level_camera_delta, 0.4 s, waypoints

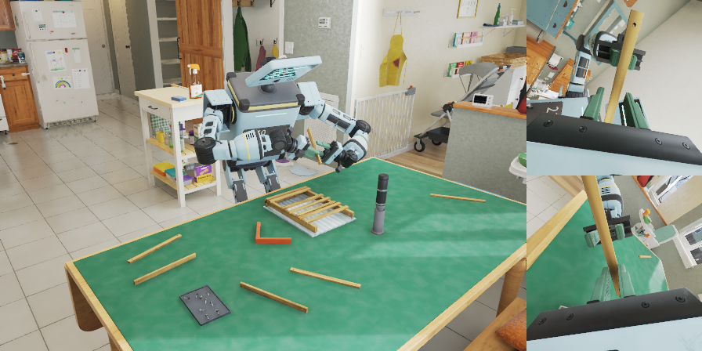R 232 609 1772, 83 42 36, 54 -78 -31, 15. L 242 594 1831, -83 -42 -36, 53 -79 -31, 36. Base. Camera 804, 0 37 93, 100 0 0

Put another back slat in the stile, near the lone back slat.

R445515441503519548486 L565523525514498470505
